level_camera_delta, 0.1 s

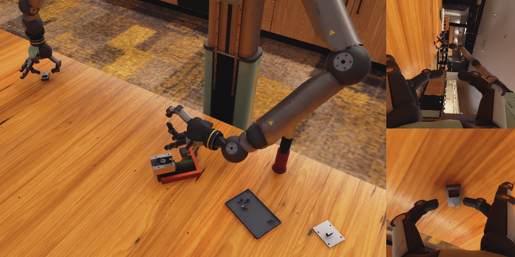R -645 894 1302, -5 100 -2, -98 -5 -22, 44, tips 0 -32 129, 23 96 135, 0 30 131, -23 102 129. L -77 719 805, -84 0 54, 0 -100 -1, 25, tips 0 22 129, 23 -102 129, 0 -21 131, -23 -99 132. Base. Camera 1679, 0 69 73, 100 0 0

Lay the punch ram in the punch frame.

R496507499500500500501t500500500i500505496m500500500r500500501 L500500500500500500499t500500500i500500500m500500500r500497497 B500500500
